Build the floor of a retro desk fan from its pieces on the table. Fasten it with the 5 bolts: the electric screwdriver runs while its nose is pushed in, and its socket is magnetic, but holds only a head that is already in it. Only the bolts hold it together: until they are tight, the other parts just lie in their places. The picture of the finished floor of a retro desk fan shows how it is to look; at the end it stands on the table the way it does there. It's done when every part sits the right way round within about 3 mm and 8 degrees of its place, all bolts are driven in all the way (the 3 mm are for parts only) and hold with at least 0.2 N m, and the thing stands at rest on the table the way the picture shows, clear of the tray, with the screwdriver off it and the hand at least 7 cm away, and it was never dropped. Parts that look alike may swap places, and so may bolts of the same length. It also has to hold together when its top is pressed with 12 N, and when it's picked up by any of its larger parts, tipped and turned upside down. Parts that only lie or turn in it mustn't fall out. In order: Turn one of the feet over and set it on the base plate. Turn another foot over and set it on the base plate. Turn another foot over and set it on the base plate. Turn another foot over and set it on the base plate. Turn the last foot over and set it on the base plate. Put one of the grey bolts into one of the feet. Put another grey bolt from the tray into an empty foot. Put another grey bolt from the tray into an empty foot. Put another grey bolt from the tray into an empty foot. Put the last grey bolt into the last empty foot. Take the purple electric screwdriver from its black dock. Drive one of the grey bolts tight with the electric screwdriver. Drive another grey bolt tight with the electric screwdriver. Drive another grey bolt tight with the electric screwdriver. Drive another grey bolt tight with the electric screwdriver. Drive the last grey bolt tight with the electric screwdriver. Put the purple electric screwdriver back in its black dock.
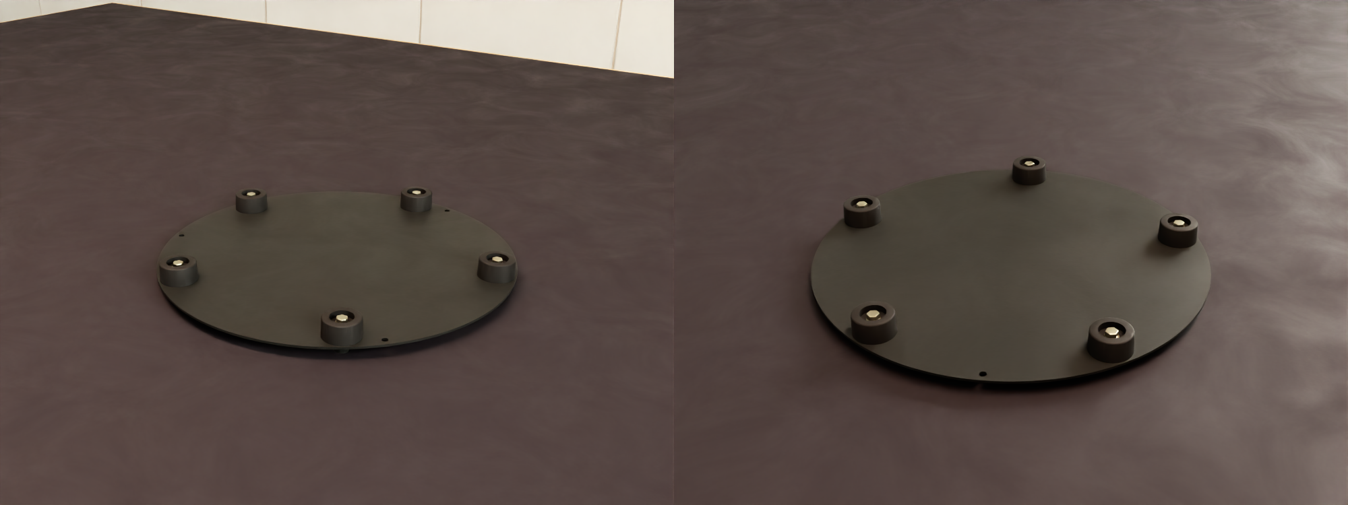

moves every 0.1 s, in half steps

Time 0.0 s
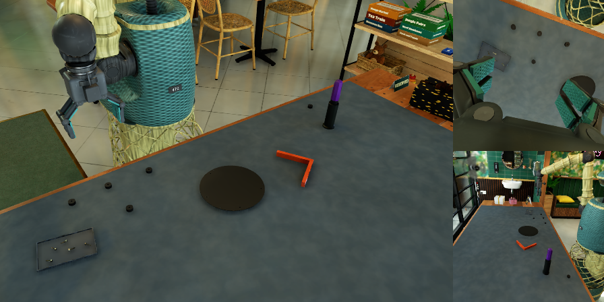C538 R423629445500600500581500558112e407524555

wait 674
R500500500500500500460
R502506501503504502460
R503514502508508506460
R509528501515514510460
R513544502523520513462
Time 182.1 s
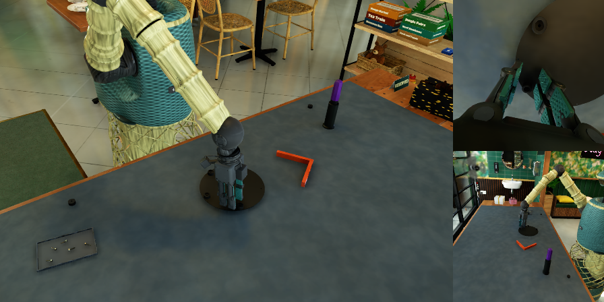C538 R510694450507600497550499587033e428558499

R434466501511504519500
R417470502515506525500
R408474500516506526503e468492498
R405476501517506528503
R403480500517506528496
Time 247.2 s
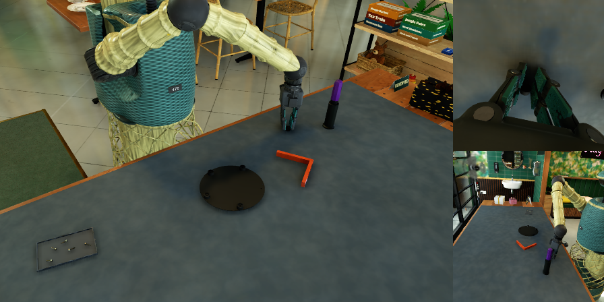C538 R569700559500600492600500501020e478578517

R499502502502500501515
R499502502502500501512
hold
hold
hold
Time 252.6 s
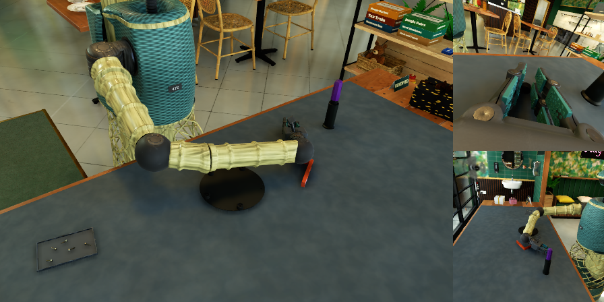C538 R569696552499521598600500501020e453669469

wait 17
R500496500
R500490500
R496484495496500499500
R490478483490500500500
R484472467481500499500e482448483
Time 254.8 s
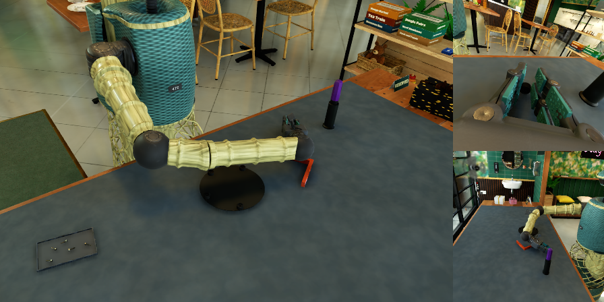C538 R567693550499524597600500501020e452664468

R479466449473500501500
R475466437466500501500
R473470429460498499500e468402486
R470476424457498500500
R466482419457500500500
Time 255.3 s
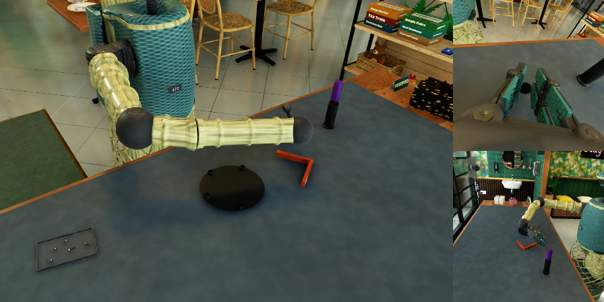C538 R560685532499554584600500501020e443641463

R464486418457500500500e462410496
R465492420456498501500
R466500419454498500500e468420505
R465502416454500500500
R463504415454500500500e467432506
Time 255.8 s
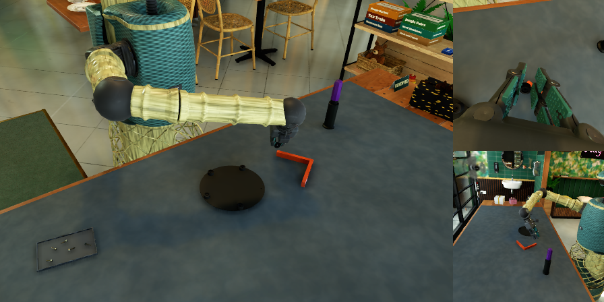C538 R550684509500583555600500501020e432618463

R464510415454500500500
R465518416454500500500e472444510
R466522419456500501500
R466526422457500500500e478454511
R466532429458498501500
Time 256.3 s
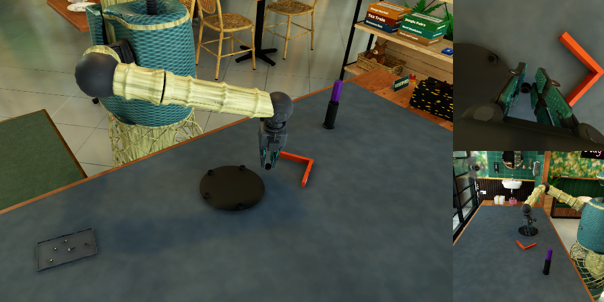C538 R541689486500599517600500500020e424604466

R469534438464498500500e487472508
R479532449471500500500
R488528465480500501500
R495518482490500500500
R498510496
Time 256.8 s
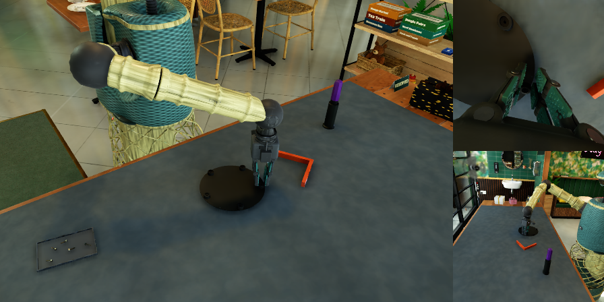C538 R535696474500600495600500501020e422599467

R498504499
R500502500
hold
hold
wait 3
Re506484509
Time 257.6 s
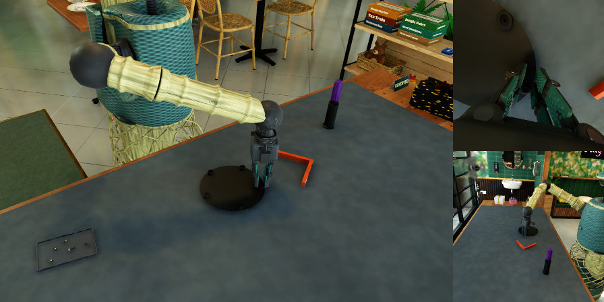C538 R535697474500600495600500501020e422599467

Re517452528
Re527432542
Re530428549
Re533432554
Re535436555
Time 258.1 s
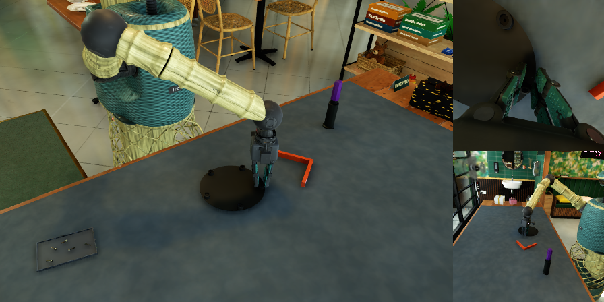C538 R535697474500600495600500501020e429583478

Re537440556
Re538446557
Re539450560
Re541454561
Re541460561
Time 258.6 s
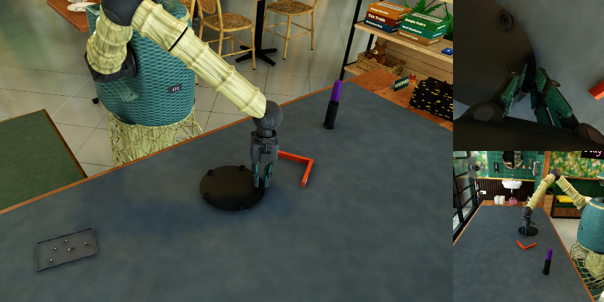C538 R535697474500600495600500501020e440568494

Re541464561
Re542470560
Re542472560
Re542476560
Re542482560
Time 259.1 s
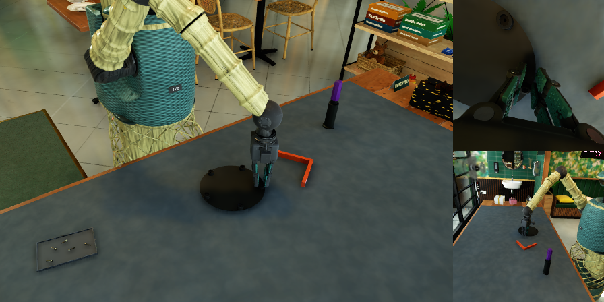C538 R535697474500600495600500501020e451560511

Re536486554
hold
hold
hold
hold
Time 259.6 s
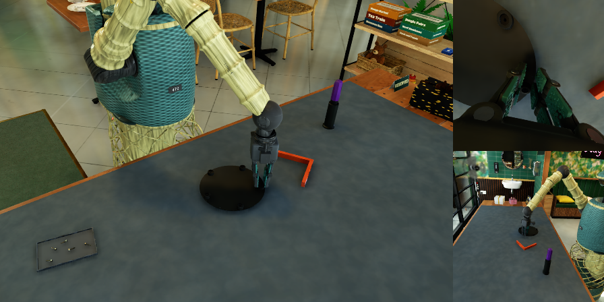C538 R535697474500600495600500501020e456558517

hold
hold
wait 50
R500502500
R500506500
R501506498
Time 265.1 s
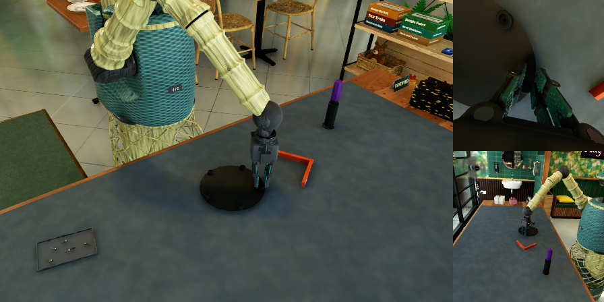C538 R535697474500600495600500501020e456559517

R503506499
hold
R500502500500500500514
R500502500500500500513
hold
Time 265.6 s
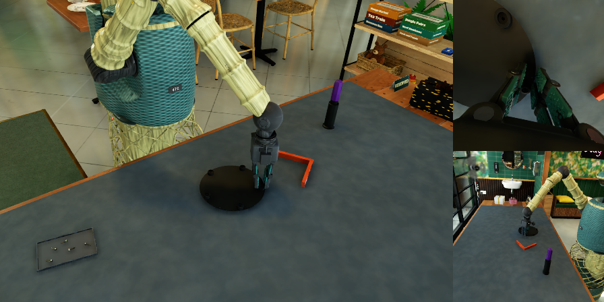C538 R535698473500600494600500501020e457559517

hold
hold
hold
hold
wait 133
R500494500
